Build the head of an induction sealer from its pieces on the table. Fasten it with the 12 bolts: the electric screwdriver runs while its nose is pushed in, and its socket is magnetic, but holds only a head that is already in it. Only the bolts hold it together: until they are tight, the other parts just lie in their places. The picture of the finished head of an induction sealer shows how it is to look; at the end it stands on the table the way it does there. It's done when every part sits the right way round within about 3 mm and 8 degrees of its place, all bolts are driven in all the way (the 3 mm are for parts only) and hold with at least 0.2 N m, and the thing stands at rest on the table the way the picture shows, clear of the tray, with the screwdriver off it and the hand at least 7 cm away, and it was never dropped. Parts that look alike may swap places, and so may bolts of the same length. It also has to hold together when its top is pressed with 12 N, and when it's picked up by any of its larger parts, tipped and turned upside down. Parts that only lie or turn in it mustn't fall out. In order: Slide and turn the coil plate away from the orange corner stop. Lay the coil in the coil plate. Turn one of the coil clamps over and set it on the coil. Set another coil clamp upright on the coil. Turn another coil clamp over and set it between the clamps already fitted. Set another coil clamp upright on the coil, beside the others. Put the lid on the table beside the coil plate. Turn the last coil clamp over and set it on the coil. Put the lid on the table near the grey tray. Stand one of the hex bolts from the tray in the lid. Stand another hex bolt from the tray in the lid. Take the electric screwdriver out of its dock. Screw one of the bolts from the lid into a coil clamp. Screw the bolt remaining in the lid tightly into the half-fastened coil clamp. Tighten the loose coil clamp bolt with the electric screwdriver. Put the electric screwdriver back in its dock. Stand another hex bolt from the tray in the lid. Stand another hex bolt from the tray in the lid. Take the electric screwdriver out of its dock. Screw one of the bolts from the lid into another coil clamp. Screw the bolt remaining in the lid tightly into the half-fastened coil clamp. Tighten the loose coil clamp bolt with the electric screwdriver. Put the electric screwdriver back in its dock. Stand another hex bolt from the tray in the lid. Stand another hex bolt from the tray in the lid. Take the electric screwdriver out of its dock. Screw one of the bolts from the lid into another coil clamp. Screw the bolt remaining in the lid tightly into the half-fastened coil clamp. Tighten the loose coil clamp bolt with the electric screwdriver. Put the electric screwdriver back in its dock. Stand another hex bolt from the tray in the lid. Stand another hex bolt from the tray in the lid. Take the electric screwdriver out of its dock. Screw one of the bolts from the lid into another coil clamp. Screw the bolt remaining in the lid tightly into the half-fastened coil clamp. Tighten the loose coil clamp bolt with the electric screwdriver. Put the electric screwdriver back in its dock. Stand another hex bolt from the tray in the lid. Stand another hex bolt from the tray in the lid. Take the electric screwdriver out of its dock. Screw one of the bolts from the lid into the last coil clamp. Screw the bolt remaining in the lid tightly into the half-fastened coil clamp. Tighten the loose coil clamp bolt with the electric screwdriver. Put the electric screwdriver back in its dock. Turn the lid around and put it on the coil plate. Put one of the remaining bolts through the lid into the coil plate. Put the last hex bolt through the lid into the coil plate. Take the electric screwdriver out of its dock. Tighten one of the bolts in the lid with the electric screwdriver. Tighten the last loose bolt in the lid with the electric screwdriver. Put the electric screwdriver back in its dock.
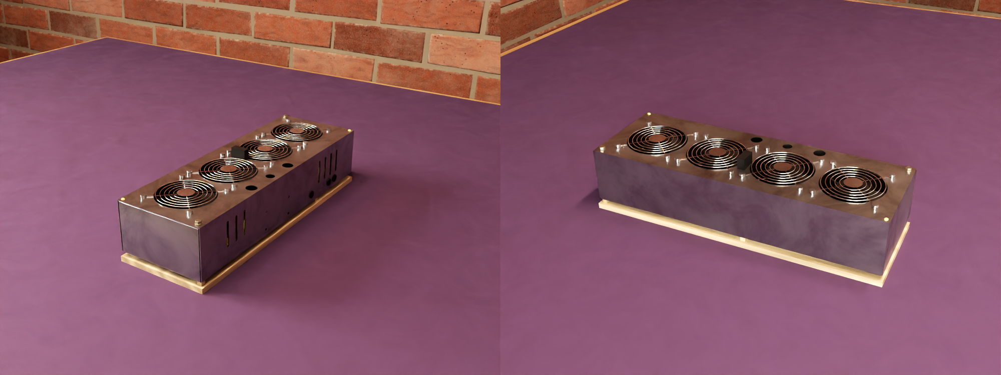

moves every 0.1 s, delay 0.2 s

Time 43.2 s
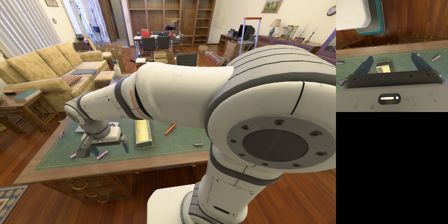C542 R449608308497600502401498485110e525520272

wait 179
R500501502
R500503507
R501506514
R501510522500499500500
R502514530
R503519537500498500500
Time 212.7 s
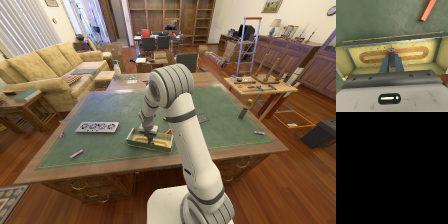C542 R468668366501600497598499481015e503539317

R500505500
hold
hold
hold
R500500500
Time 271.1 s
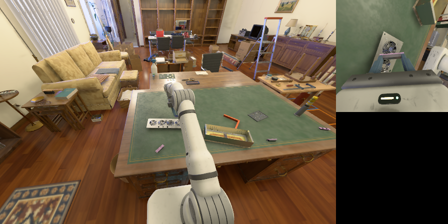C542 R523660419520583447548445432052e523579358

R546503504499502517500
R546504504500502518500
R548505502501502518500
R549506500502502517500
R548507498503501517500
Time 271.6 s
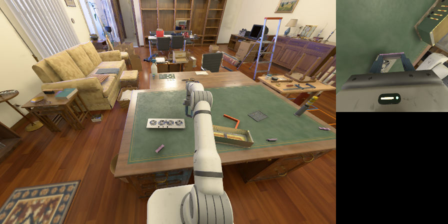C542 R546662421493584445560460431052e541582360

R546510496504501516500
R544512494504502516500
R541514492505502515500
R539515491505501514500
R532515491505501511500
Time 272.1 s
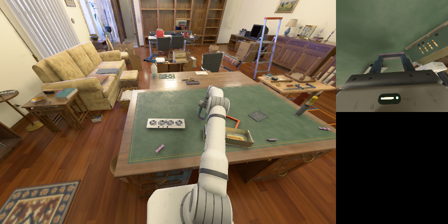C542 R574667419464580453567487427052e567592358

R524515493504502508500
R515513495502501505500
R507512497501500502500
R502508499
R500505499500500500515
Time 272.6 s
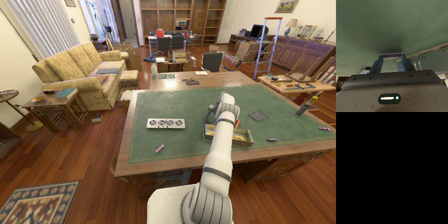C542 R586674416452577458567501426052e577599356

R500503500500500500514
hold
hold
hold
hold
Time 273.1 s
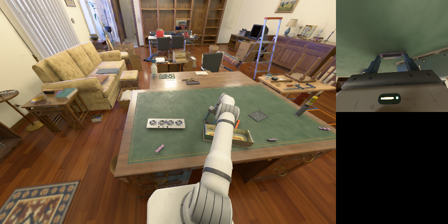C542 R586676416452577458567501426066e577600356

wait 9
R501498500
R502495501
R503491502500501500500
R504488504499502499500
R506487504497506496500
R505489504495511493494
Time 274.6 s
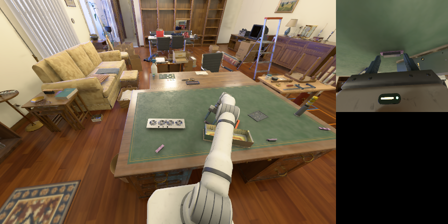C542 R587672417452577458566500425066e577600356

R503491503493516490500
R501496501491520488494
R499499499490524486494
R499500499489526485494
R499500499489526486494
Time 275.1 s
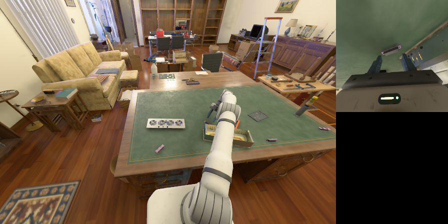C542 R589669418454581462536478409054e577595355

R499500499490527486494
R499500499491527486496
R499499499491527486500
R500500500490527486500
R500500499491528487500
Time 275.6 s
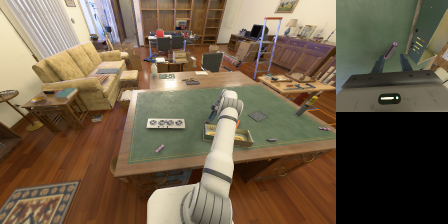C542 R590670418458585469481458411044e575587354

R499500499492528487500
R499499499492528487500
R499500500492529488500
R500500499493529488500
R500500499493529488500
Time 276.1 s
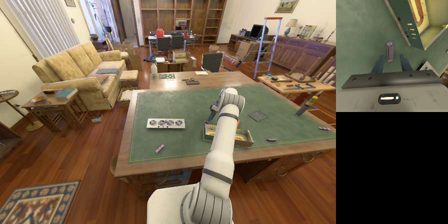C542 R591670417464590474434456439044e573581352

R499499499494529489500
R499501500494529489500
R499500500494529489500
R499500500494530490500
R500500499495530490500
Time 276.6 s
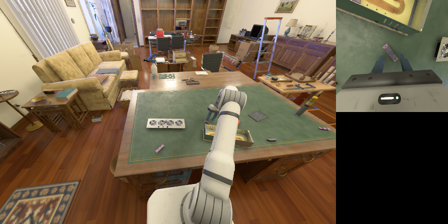C542 R592670414472594481405471495044e571574350

R500500499496530490500
R499500500496530491500
R499499500496531491500
R499499499497531491500
R499500499497531492500
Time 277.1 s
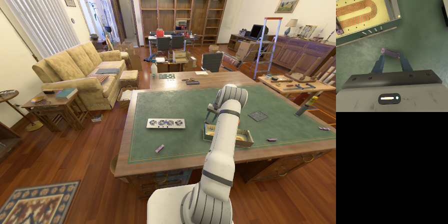C542 R591669413479597487412487545044e569571348

R499500499497531492500
R499500500498531492500
R499499500498531493500
R499499499499531493500
R499500500499531493500
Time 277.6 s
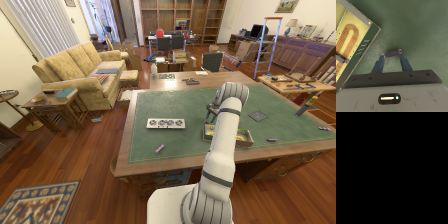C542 R589669411488599492457502590044e566565346

R499500499499531494500
R500500500500531494500
R500500499501532494500
R499499499501532495500
R500499499501532495500
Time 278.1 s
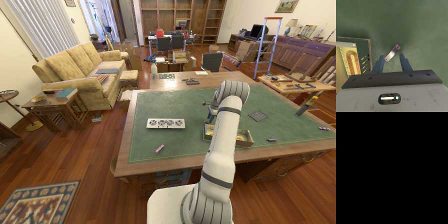C542 R587669410496600496515505599044e564561344

R500499500501531495500
R500499500501529496500
R500500499502526497500
R500500499502520498500
R499499499501513499500
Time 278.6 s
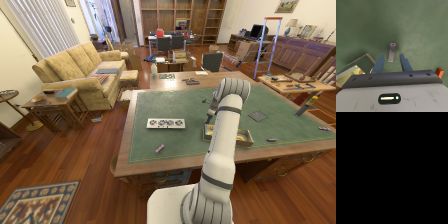C542 R585669411502600499565500576044e562558342

R499500500500507499500
R500500500
hold
hold
hold
hold
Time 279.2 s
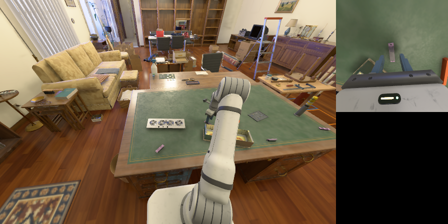C542 R584669411503600499574499567044e562557342

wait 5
R500502500501500500482
R500506500
R500511499500500500500
R500515500
R500515500
R500510500
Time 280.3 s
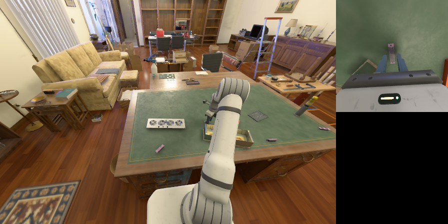C542 R585672411503600499574498567026e562559342

R500505500
hold
hold
R500500500500500500474
hold
hold
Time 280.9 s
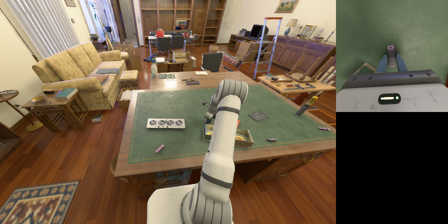C542 R585676411503600499574498567026e563561344

hold
hold
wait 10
R500498500
R500495499
R500490499
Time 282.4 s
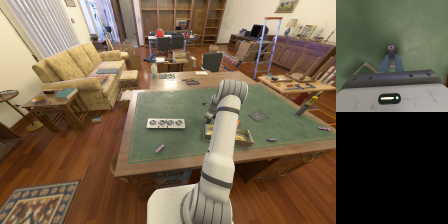C542 R585676411503600499574498567015e563561344

R502481498500501500500
R503471495500504500500
R504463489500508500500
R505459482500513500500
R508461474500519500500
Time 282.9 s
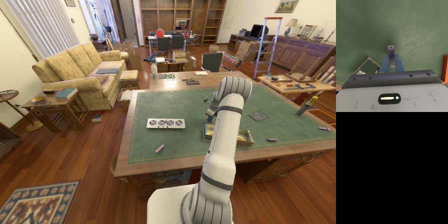C542 R586664409503600500578498562015e562554338

R510466467500525500500
R511471461500529500500
R511479458500530500500
R510489459500530500500
R509500463499527500500
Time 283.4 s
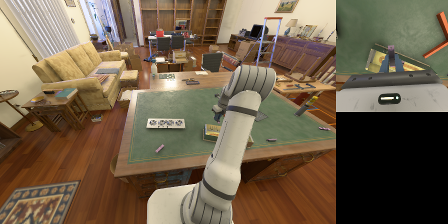C542 R590648394502600499597498525015e561541325

R507510471499522500500
R505516480500516500500
R503515488500510500500
R501511493500505500500
R500506497
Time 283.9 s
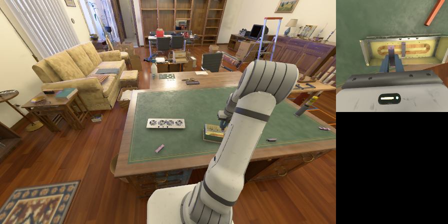C542 R594651379501600498599498484015e561535315

hold
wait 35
R500501500
R500504499
R501508498
R501514497499500500500
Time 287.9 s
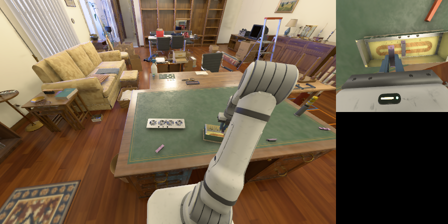C542 R594654378501600498598498482015e562536316

R501519497
R500522498
R500520498
R500515499
R500509500
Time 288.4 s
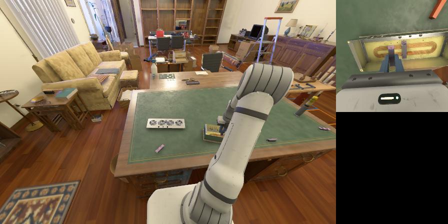C542 R594663377501600497598498482015e565540320

hold
hold
R500500500
hold
hold
hold
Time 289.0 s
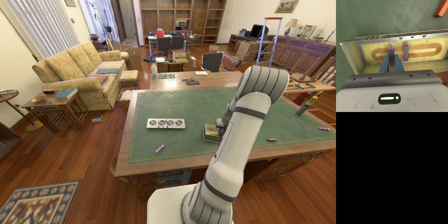C542 R594667377501600497598498482015e566541321

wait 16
R500502500
R500505500
R499509500499500501500
R499512500
R500511500
R500507500
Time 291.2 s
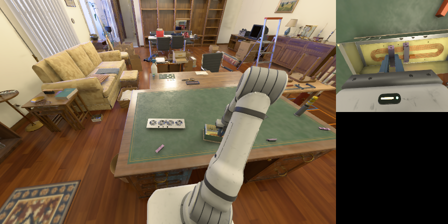C542 R594669377501600497598499482015e567542323

hold
hold
hold
hold
hold
hold
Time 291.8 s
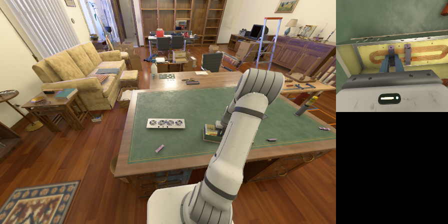C542 R594672377501600496598499482015e568544325

R499500500
R499501500
R500502500
R500503500
R500503500
R500500500
hold
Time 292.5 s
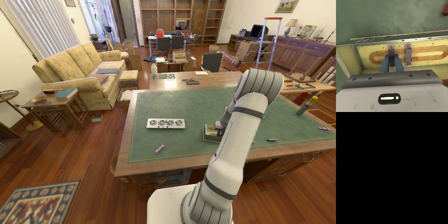C542 R594673377501600497598499482015e568544325

hold
hold
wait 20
R501500500
R501501501
hold
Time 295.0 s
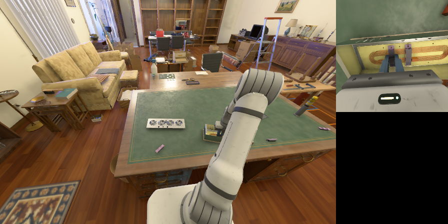C542 R594673377501600496598499482015e568544325

R500501500
R499501498
hold
hold
R500501499
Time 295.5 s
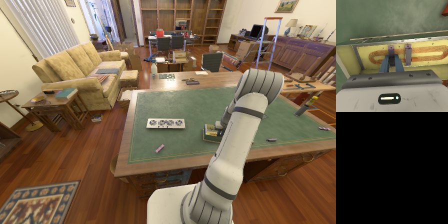C542 R594673377501600497598499482015e568544325

R500501500
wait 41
R500501499500500500515
R500501499500500500507
hold
hold
hold
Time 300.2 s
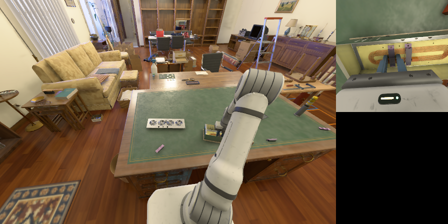C542 R594673377501600497598499482026e568544325

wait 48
R500498500
R500495500
R500491500
R500485500
R500480500
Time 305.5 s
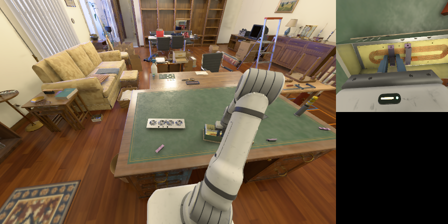C542 R594671377501600497598499482022e567543324

R501475500
R500474500500498500500
R495476502499495500500
R489480504498490501500
R483485508498483501500
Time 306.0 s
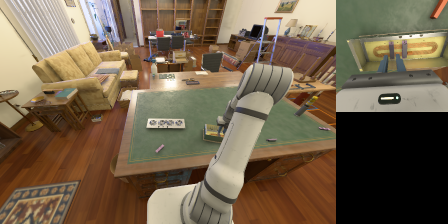C542 R594660377501600497599499484022e564538319

R478489509498477501540
R472494510497472502540
R468497509496469502540
R466498509495468502540
R465498508495468503540
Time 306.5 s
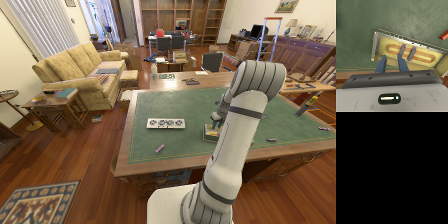C542 R582654380501600493597501524036e558536318

R466499507496468504540
R466500506496469504538
R465500505495469504500
R465501504494468504500
R466502502494468504500
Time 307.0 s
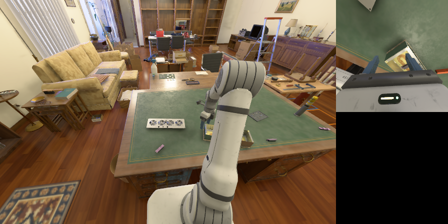C542 R562653383503599484562511578085e548537324

R467502501494469505500
R467502500494470506500
R467503499494469506500
R467503498494469505500
R467503497493469505500
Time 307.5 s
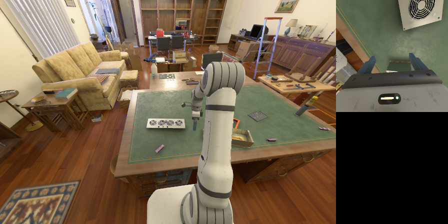C542 R545654382506597476506524597096e539540328

R467503496492469506500
R466503495492470507500
R467503494492470507500
R468503493491470506500
R469504491491470506500
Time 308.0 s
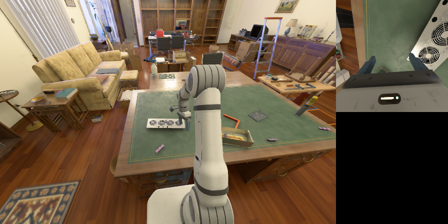C542 R529655381513594468449534579096e529543332

R469503490490470507500
R470503489490470507500
R470504488489471507500
R470504487488471507500
R471505487488471508500
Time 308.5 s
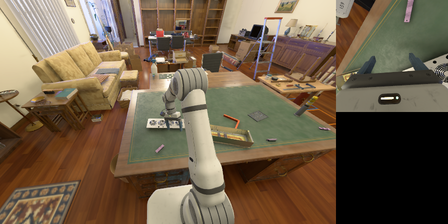C542 R513657376522589461412536532096e517547334

R471507487488472508500
R472507487487472507500
R473507486486472507500
R473507484485472507500
R473508483485473506500
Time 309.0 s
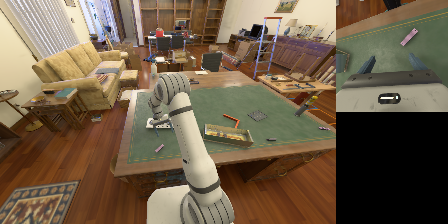C542 R499661372532584456406525479096e506551335

R474509484485474506500
R478509485486477506500
R483507486488482504500
R488504490492488503500
R493503494495493502500
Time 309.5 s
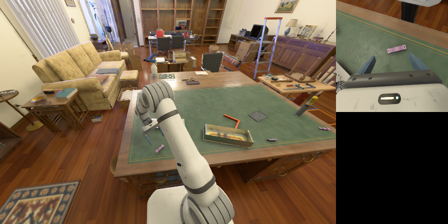C542 R484666364546575453427501431096e491560334

R498501498497497501500
hold
hold
hold
hold
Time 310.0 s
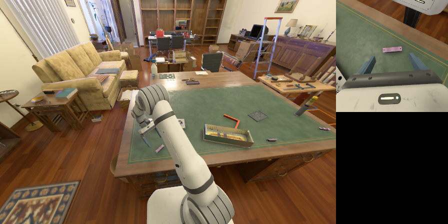C542 R482667363548573452432496426096e489561334

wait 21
R500501499500500500494
R503504496
R506508493
R511512490501500500494
R513514488
R512514488
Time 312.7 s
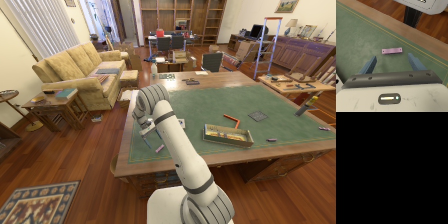C542 R484670361548573452432497427088e489561334

R510511490
R506507493
R503503496
hold
R500500500
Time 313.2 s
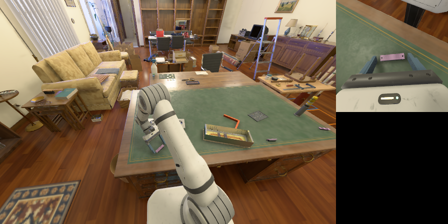C542 R489676355548573452432497427088e489561334

R500500500500499500494
hold
hold
R500499500500500500494
hold
R500500500500500500494
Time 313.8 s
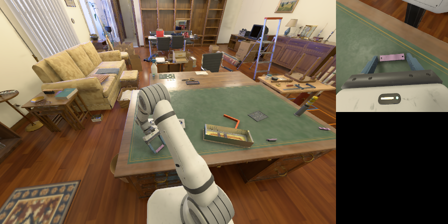C542 R489676355549573453433497426078e489561334

hold
R500500500500500500494
hold
hold
hold
